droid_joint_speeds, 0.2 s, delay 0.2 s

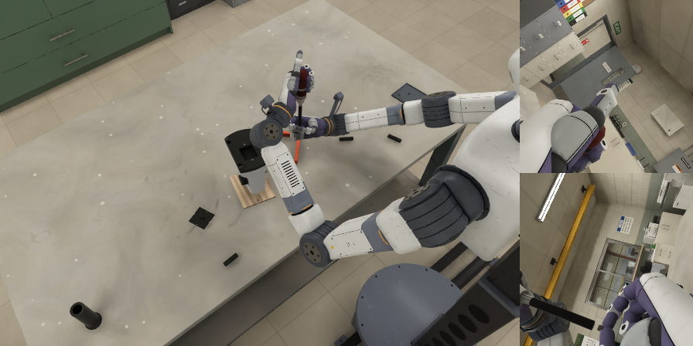R joints 51 2 -79 40 13 65 153, 552 151 227, -51 68 52, 81 59 4, 0, tips 17 41 106, 19 54 108, 7 43 68, -10 42 60, -21 40 54. L joints 28 17 -2 101 104 -65 38, 534 90 422, -34 -93 16, -94 33 -11, 0, tips 66 -95 79, 22 -42 80, 5 -41 77, -12 -37 73, -29 -47 75. Torso joints 719. Base. Camera -72 686 1165, 49 -30 -81, -59 -80 -6

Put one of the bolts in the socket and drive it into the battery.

[0.00, 0.01, 0.01, 0.04, 0.00, -0.03, -0.03, 1.00, 0.000, 0.000, 0.000, 0.000, 0.000, 0.000, 0.000, 0.000, 0.000, 0.000, 0.000, 0.000, 0.000, 0.000, 0.000, 0.00, 0.00, 0.00, 0.00, 0.00, 0.00, 0.00, 1.00, 0.000, 0.000, 0.000, 0.000, 0.000, 0.000, 0.000, 0.000, 0.000, 0.000, 0.000, 0.000, 0.000, 0.000, 0.000, 0.000, 0.000, 0.000, 0.00]
